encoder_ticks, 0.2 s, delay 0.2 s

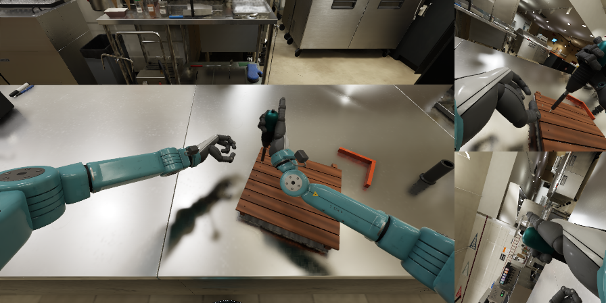R joints 41 31 -61 92 -84 -38 -129, 597 -78 261, 47 79 41, 87 -50 -3, 0, tips 66 97 78, 20 30 82, 5 25 66. L joints 68 25 -94 71 36 8 107, 578 -31 111, -8 -93 -37, -100 9 0, 8, tips 18 -31 106, 18 -64 108, 7 -43 74. Torso joints 297. Base. Head 0 48. Camera 151 0 591, 67 0 -74, 0 -100 0
2512,2401,1353,3097,1091,1620,578,0,66,97,78,20,30,82,5,25,66,2818,2335,977,2856,2457,2143,3265,8,18,-31,106,18,-64,108,7,-43,74,297,0,0,2048,2047,2595

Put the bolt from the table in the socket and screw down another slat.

2508,2391,1342,3068,1055,1610,612,0,65,96,80,21,30,70,5,29,60,2800,2324,982,2830,2453,2152,3254,8,18,-31,106,18,-63,108,7,-43,74,297,0,0,2048,2047,2595
